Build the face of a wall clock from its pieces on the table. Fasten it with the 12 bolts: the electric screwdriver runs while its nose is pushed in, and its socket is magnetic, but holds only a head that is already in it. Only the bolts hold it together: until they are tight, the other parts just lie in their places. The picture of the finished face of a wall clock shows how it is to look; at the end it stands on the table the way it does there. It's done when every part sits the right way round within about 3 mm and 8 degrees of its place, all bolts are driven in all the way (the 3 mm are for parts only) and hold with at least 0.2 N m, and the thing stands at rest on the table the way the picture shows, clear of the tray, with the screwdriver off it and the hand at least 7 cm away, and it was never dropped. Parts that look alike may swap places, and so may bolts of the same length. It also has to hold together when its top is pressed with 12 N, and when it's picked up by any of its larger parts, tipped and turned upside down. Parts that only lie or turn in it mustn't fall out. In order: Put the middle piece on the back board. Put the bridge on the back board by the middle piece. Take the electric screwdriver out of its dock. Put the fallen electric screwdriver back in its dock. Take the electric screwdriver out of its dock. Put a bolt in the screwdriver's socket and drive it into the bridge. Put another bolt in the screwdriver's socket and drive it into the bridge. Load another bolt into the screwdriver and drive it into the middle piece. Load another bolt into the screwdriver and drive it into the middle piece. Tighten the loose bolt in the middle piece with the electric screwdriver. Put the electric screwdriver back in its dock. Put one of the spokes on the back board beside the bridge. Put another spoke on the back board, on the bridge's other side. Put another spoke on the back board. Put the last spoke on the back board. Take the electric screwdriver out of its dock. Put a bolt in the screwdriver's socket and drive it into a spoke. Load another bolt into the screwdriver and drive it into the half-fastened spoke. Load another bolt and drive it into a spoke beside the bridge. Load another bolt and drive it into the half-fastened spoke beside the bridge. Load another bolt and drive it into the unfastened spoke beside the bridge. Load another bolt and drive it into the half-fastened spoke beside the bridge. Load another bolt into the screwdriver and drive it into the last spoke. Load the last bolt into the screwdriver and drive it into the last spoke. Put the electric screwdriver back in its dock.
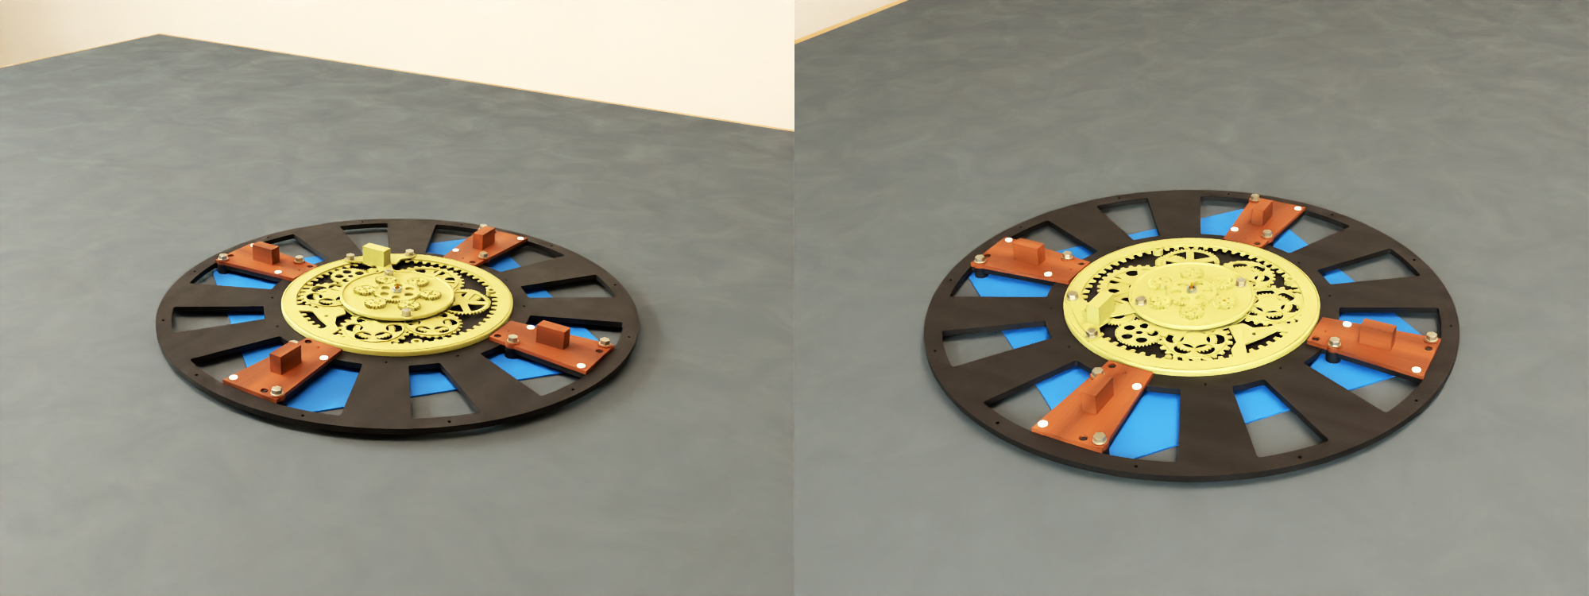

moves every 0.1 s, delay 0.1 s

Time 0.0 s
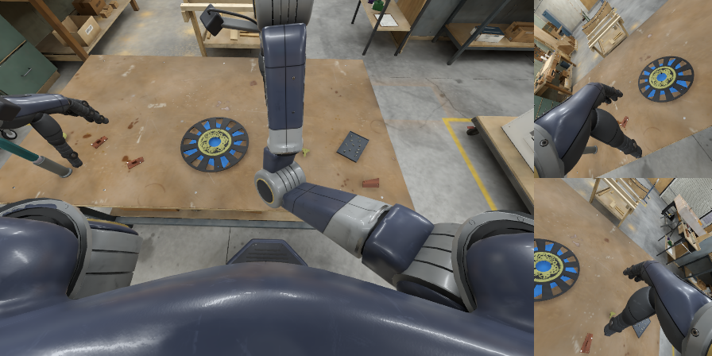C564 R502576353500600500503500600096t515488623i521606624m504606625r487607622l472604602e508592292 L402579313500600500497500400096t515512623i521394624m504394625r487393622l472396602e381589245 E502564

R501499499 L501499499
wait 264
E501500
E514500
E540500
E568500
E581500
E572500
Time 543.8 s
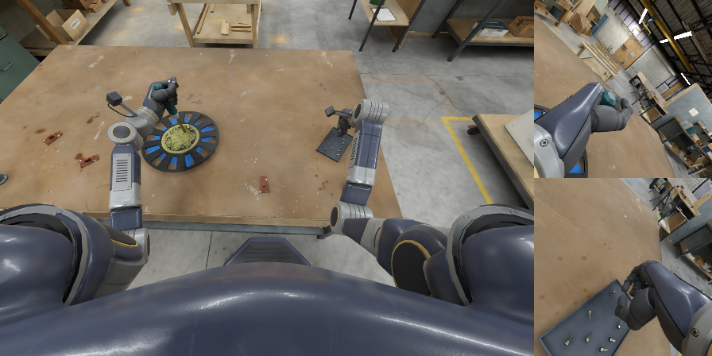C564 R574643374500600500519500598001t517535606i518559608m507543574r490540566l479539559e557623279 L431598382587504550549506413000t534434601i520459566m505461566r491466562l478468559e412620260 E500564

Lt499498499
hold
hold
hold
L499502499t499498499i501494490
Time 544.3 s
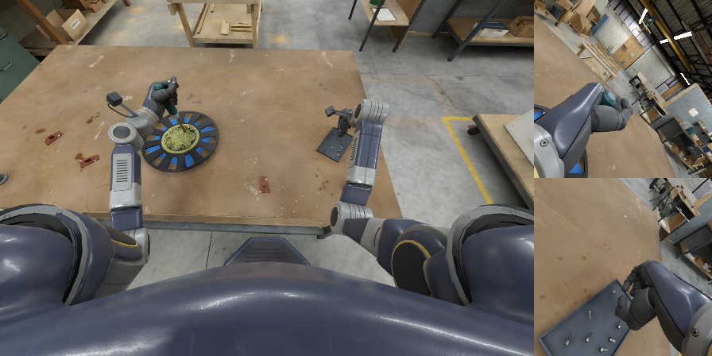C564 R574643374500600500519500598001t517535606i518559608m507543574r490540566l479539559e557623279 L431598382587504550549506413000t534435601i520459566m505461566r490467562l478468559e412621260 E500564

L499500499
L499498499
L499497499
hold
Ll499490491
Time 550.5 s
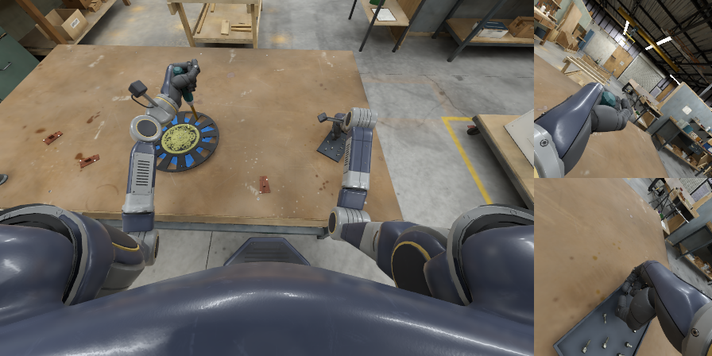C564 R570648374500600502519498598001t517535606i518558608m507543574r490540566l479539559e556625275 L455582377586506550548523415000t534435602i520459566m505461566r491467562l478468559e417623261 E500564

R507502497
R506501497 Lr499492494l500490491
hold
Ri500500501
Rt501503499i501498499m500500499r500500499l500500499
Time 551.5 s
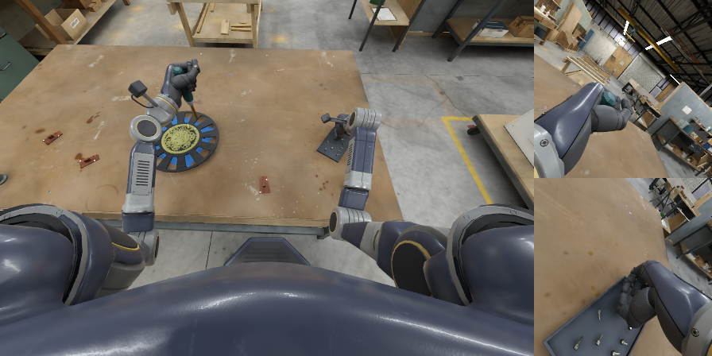C564 R572649373500600501519499598000t518540604i519554605m507543570r491540562l479540556e557625275 L455582377586506550548523415000t535435602i520459566m505461566r490467562l478468559e417623260 E500564

Rm500500497r500500497l500500498
Rt500502500i500497500m500500497l500500498 Lt499497498
R501502499t500503499m500500497r500501497l500501498
Rm500500497l500501498 Lr500491494
Rt500504499i501497499m500501498
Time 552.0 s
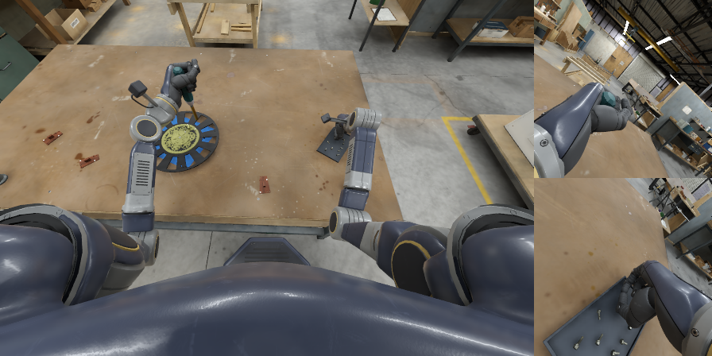C564 R572649373500600501519499598000t518540605i519553606m507544566r491540558l479540553e557625275 L455582377586506550548523415000t535435602i520459566m505461566r490467562l478468559e417623260 E500564

Rm500501498r499501499l500501499
R501502498m500501499
Rr499501499
Rr500502499
hold
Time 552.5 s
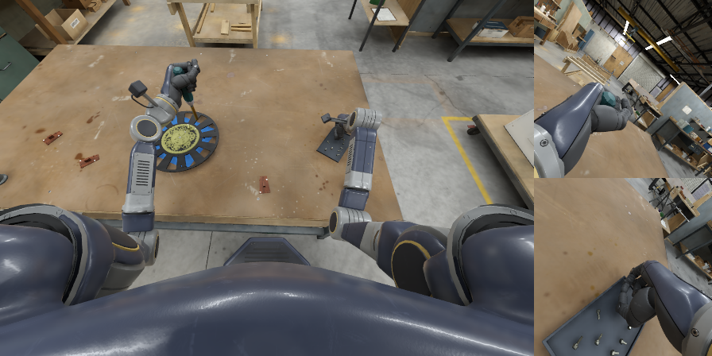C564 R573649373500600501520499598000t518540605i520554607m507545563r490542556l478542551e557625275 L455582377586506550548523415000t535435602i520459566m505461566r491467562l478468559e417623260 E500564

hold
Lt499498498
Rt500504498i500496498
R500501499t501509495i501492495m500500501r500500501
R500499499t501513492i502488492
R501494499 Lr498492493
R501488499t502513492i503487492m500500499r500500499 Li500495488
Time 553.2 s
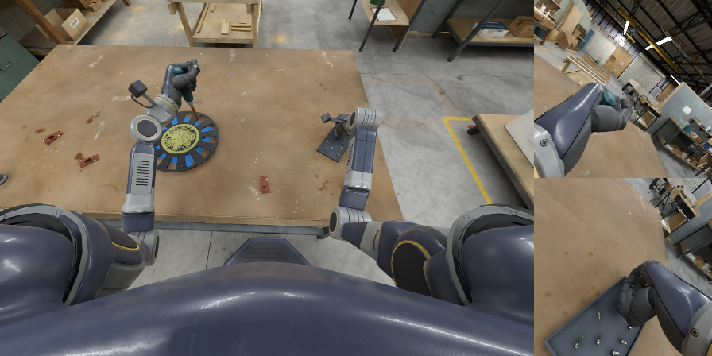C564 R572648373500600500519500598000t518541605i519554607m507545564r490543557l478542551e557625275 L455582377586506550548523415000t535434601i520459566m505461566r491467562l478468559e417623260 E500564

R501486499 Lm499495489
R500488498
R500492499
hold
Lr500491494
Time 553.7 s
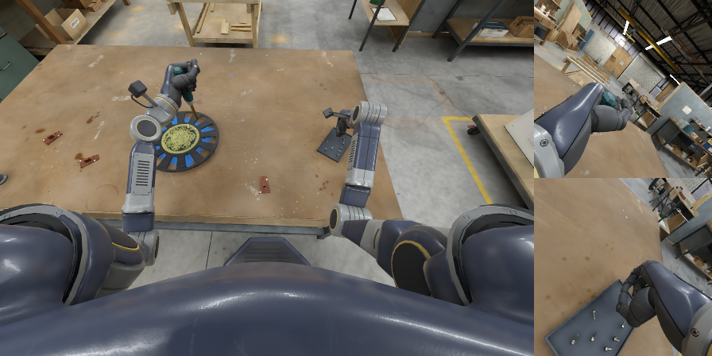C564 R572643373500600501520499598000t518541605i519553607m507545563r490543556l478542551e557624277 L455582377586506550548523415000t534435601i520459566m505461566r490467562l478468559e417623260 E500564

Lt499498499
Lm500495489
R500498498500499500500 L501498499i501495489
R496492497501498497500 L507497497499502500500e495497503
R491485495502496494500 L515495495499505500500
R484475491503493489500i503487491 L526493491498508501500
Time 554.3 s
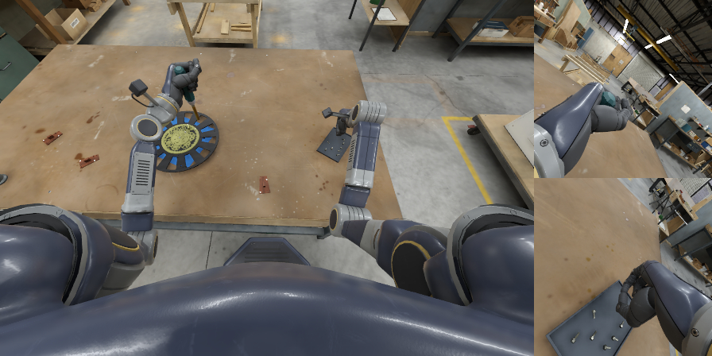C564 R571641372503600501517498598000t518541605i519553607m507545563r490543556l478542551e557624277 L457581376587506548546522414000t534435602i520459566m505461566r491467562l478468559e416622260 E500564

R478470487505491483500 L537491489497511500500
R476477484506489479500 L543489488497512500500
R478486482506487478500 L545489487497513500500m500495489e494492517
R479491480506486477500 L545488487497513500500l499490491
R478492478506486477500 L545488487497513499500
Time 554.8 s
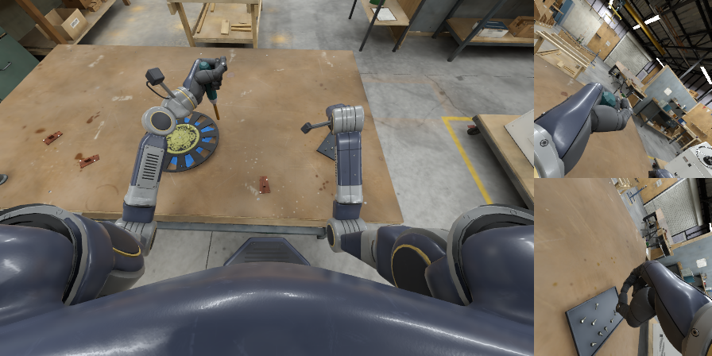C564 R561629365536592515494486599000t518541605i519553607m507545563r490543556l478542551e555627269 L478577370596507528527518405000t534435602i520459566m505461566r491467562l478468559e415620267 E500564

R478493478506487477500 L546488486498513499500e497490523
R478494477506487477500 L546488486498513500500t500498499r499491494
R476496476506486476500 L545488487497513500500
R475497474507486476500 L545488487497513500500
R473498474507487477500 L545489487497513500500e505485529
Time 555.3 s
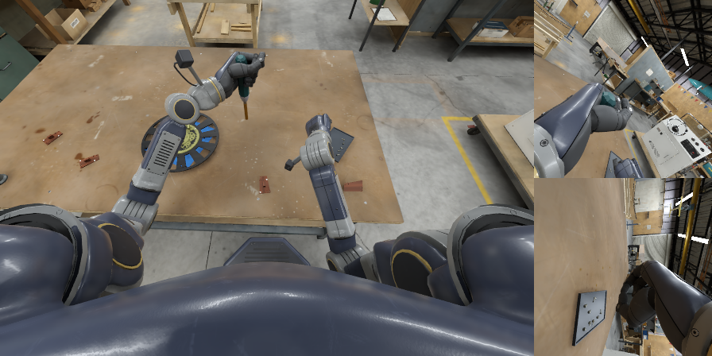C564 R549625354565566538462484591000t518541605i519553607m507545563r490543556l478542551e554630251 L504570362600506503502512401000t535435602i520459566m505461566r491467562l478468559e414614279 E500564

R472499475506487477500 L546489487497513499500l500490491
R473500478506487477500 L546489487497513499500
R474500483506487478500 L545490487497513500500e515484528
R474500494505490483500 L542495486498511500500r498492494
R475499506503493489500 L537501486499509500500
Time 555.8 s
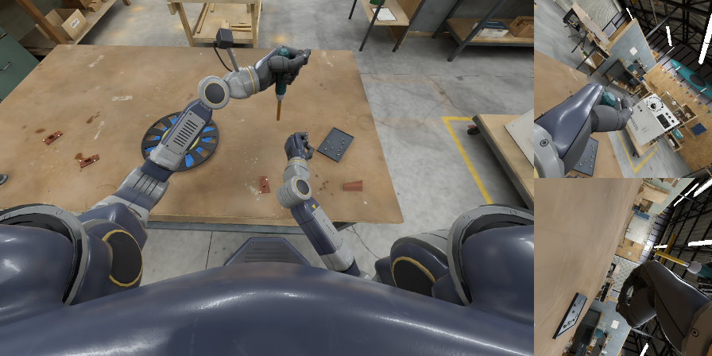C564 R533623344573528563435497576000t518541605i519553607m507545563r490543556l478542551e558629233 L531565354597503476476506403000t535435602i520459566m505461566r491467562l478468559e423605297 E500564

R479499517502496494500 L526510488499505500500e512501504
R483499521501498497500 L516516489m501495489
R489499516501499498500 L509514491i500494489
R493499509 L505508494r499491494
R497499503 L502503497
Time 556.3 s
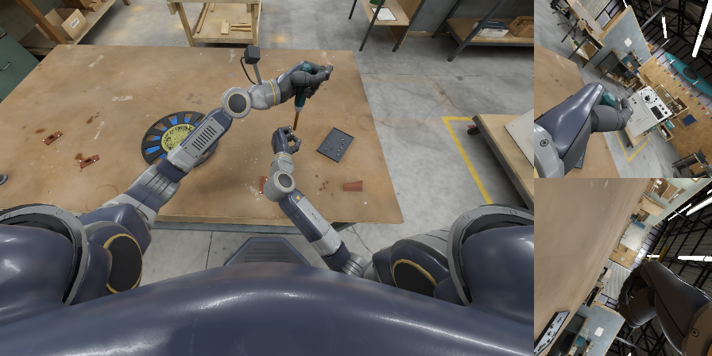C564 R525623352572521566432500574000t518541605i519553607m507545563r490543556l478542551e556630243 L540571349596502472471505404000t535435602i520459566m506461566r490467562l478468559e427608297 E500564

Lm500495489
Lr500491494
hold
hold
Lt499497498i501494489
hold
hold
Lm499495489
hold
hold
Rt501513492 Lr499492494
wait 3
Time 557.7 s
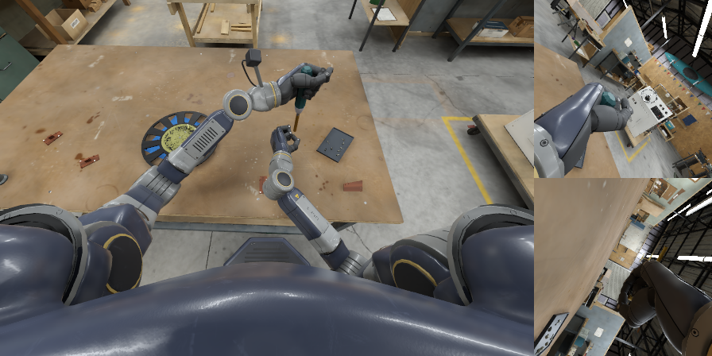C564 R525623353572521566432500574000t518541605i519553607m507545563r490543556l478542551e555630245 L540572349596502472472505404000t534435602i521459566m505461566r490467562l478468559e427608296 E500564

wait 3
Lt499498499m500495489
Li501494490
Lr498492494
Lt499498498
hold
hold
L499499498501501501500
L499499497501504501500r500491494
L498499496500508501500t499498499
L496499494500514501500
L495499492500518500500e506494509
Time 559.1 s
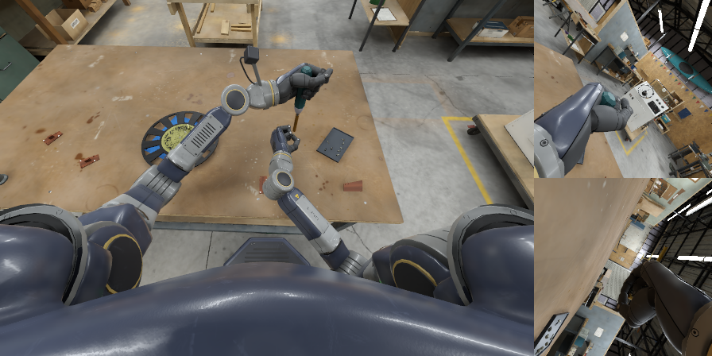C564 R525623353572521566432500574000t518541605i519553607m507545563r490543556l478542551e555630245 L539572347593503463463505407000t534434601i521459566m505461566r491467562l478468559e428608297 E500564

L494498490501521500500
L494498490501522500500t499498499m501495488
L495497491500521500500
L496498493500516501500
L497498495501511501500
